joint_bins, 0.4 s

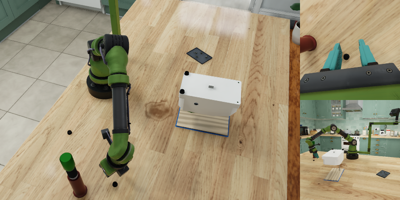R joints 45 49 -18 76 -22 88 -58, 224 -398 50, -30 17 -94, 49 87 0, 42. Camera 497 -789 904, -22 63 -74, 94 34 0

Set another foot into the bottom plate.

135 138 128 115 127 132 122 113
